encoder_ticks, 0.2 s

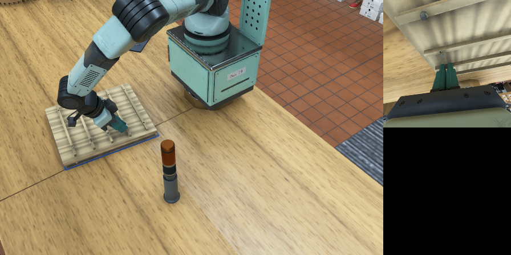R joints -32 68 -39 100 46 65 157, 369 16 54, -51 7 -86, -17 -98 2, 6. Camera 645 818 912, -39 -57 -73, -82 57 -1
1688,2825,1607,3184,2577,2793,3831,6

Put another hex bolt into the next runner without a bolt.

1690,2829,1610,3182,2580,2789,3830,0
